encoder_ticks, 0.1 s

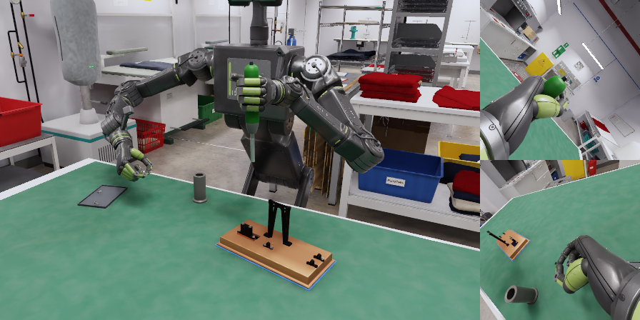R joints 38 62 -54 104 104 -38 29, 449 -155 107, -26 79 -56, 96 18 -19, 0, tips 17 38 106, 19 52 108, 7 44 71, -10 40 63, -21 39 57. L joints 36 40 -27 133 -2 -58 134, 527 150 415, 69 -72 6, -71 -69 -13, 0, tips 35 -63 103, 20 -36 70, 5 -34 70, -9 -31 65, -22 -29 63. Torso joints 390. Base. Camera 1270 567 562, -83 -42 -36, -46 89 1
2478,2749,1432,3228,3227,1620,2377,0,17,38,106,19,52,108,7,44,71,-10,40,63,-21,39,57,2454,2508,1739,3566,2031,1384,3577,0,35,-63,103,20,-36,70,5,-34,70,-9,-31,65,-22,-29,63,390,0,0,2048

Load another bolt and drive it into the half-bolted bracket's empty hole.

2436,2690,1474,3185,3347,1607,2273,0,17,40,105,20,50,107,6,44,70,-10,40,62,-21,39,57,2493,2439,1676,3574,2004,1336,3556,0,34,-66,101,22,-44,56,5,-45,58,-10,-44,53,-22,-40,47,391,0,0,2048
